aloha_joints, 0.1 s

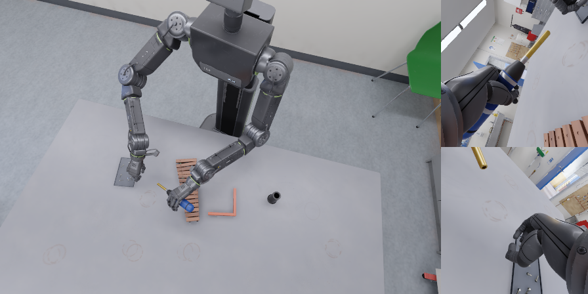R joints 48 34 -70 78 29 -49 48, 600 -164 48, 0 0 -100, 99 12 0, 4, tips 15 27 91, 15 51 91, 5 36 62, -8 34 55, -17 32 50. L joints 21 8 -27 82 -4 -28 -7, 649 72 122, 65 11 -76, -66 58 -48, 0, tips 14 -47 100, 18 -60 104, 4 -34 102, -10 -52 102, -23 -54 92. Torso joints 780. Base. Camera 728 275 1137, -37 -15 -92, -47 88 5
[0.372, 0.143, -0.476, 1.439, -0.063, -0.491, -0.127, 0.00, 0.014, -0.047, 0.100, 0.018, -0.060, 0.104, 0.004, -0.034, 0.102, -0.010, -0.052, 0.102, -0.023, -0.054, 0.092, 0.833, 0.585, -1.230, 1.368, 0.514, -0.858, 0.844, 0.05, 0.015, 0.027, 0.091, 0.015, 0.051, 0.091, 0.005, 0.036, 0.062, -0.008, 0.034, 0.055, -0.017, 0.032, 0.050, 0.780, 0.000, 0.000, 0.000]

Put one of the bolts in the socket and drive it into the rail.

[0.373, 0.151, -0.478, 1.443, -0.052, -0.493, -0.127, 0.00, 0.014, -0.057, 0.095, 0.018, -0.058, 0.104, 0.004, -0.030, 0.100, -0.010, -0.052, 0.102, -0.023, -0.054, 0.092, 0.834, 0.580, -1.231, 1.367, 0.509, -0.864, 0.847, 0.05, 0.015, 0.027, 0.090, 0.015, 0.051, 0.091, 0.005, 0.036, 0.063, -0.008, 0.034, 0.055, -0.017, 0.032, 0.049, 0.780, 0.005, -0.038, -0.043]
